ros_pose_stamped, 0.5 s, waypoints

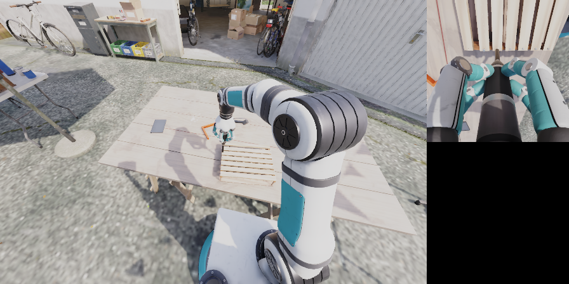R 527 262 984, -2 0 -100, -68 73 2, 28, tips 0 -23 145, 22 -8 145, 13 18 145, -13 17 144, -21 -7 145. Base. Head 13 51. Camera 17 205 1577, 61 14 -78, 22 -97 0
pose: {position: {x: 0.5273, y: 0.2620, z: 0.9837}, orientation: {x: 0.368, y: -0.930, z: -0.004, w: 0.011}}
gripper: {position: 0.0283}
thumb: {thumb_x: 0.0000, thumb_y: -0.0228, thumb_z: 0.1450}
index: {index_x: 0.0215, index_y: -0.0078, index_z: 0.1451}
middle: {middle_x: 0.0132, middle_y: 0.0177, middle_z: 0.1448}
ring: {ring_x: -0.0130, ring_y: 0.0173, ring_z: 0.1439}
little: {little_x: -0.0210, little_y: -0.0070, little_z: 0.1445}
base: {forward: 0.0000, left: 0.0000, turn_left: 0.000}
head: {pan: 0.224, tilt: 0.893}

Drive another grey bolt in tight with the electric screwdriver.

pose: {position: {x: 0.5251, y: 0.2612, z: 0.9851}, orientation: {x: 0.368, y: -0.930, z: -0.004, w: 0.011}}
gripper: {position: 0.0136}
thumb: {thumb_x: -0.0020, thumb_y: 0.0062, thumb_z: 0.1260}
index: {index_x: -0.0144, index_y: 0.0042, index_z: 0.1151}
middle: {middle_x: -0.0072, middle_y: -0.0132, middle_z: 0.1168}
ring: {ring_x: 0.0088, ring_y: -0.0145, ring_z: 0.1130}
little: {little_x: 0.0169, little_y: 0.0049, little_z: 0.1135}
